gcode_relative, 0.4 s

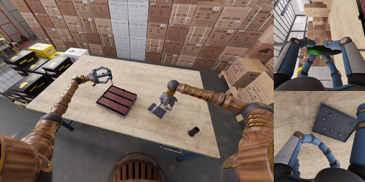R 586 -255 44, 0 0 -100, 90 43 0, 0, tips 0 -9 163, 134 0 167, -1 10 162, -134 0 167. L 836 262 221, 34 -94 -1, -68 -23 -70, 42, tips 0 32 177, 32 1 177, -1 -29 177, -30 -1 177. Base. Head 0 50. Camera 114 0 835, 64 0 -77, 0 -100 0

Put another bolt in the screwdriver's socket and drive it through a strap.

T1 G91 G1 X-15.9 Y55.2 Z0.1
T2 G91 G1 X0.0 Y0.4 Z-0.1 A0.0 B0.0 C0.0 S26.8
